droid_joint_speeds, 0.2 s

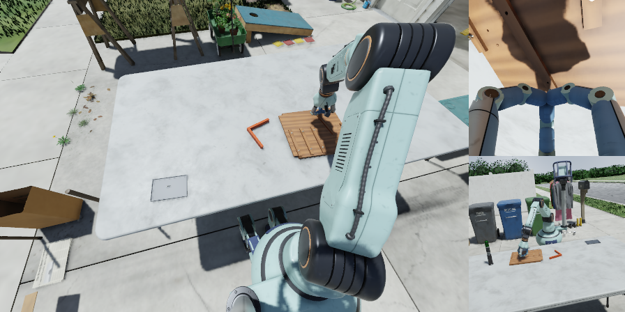R joints 30 38 84 -18 37 -55, 490 -370 53, 6 -35 -94, 77 61 -18, 0, tips 0 -8 132, 7 3 133, -7 4 132. Torso joints 180. Base. Head -14 62. Camera 41 194 650, 46 -11 -88, -24 -97 0

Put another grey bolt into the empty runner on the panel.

[0.05, 0.12, -0.16, 0.03, 0.05, -0.01, 1.00, 0.000, 0.000, 0.000, 0.000, 0.000, 0.000, 0.000, 0.000, 0.000, 0.000, 0.000, 0.000, 0.00, 0.00, 0.00]
